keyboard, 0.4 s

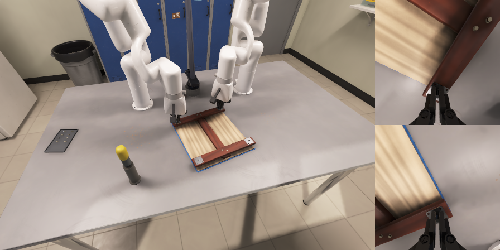R -67 595 647, 0 100 7, -100 0 6, 6. L 171 596 752, -1 100 0, -80 -1 60, 5. Camera 658, -1 71 71, 100 2 0

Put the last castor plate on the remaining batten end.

R> d1 f5 x6 L> f3 x5
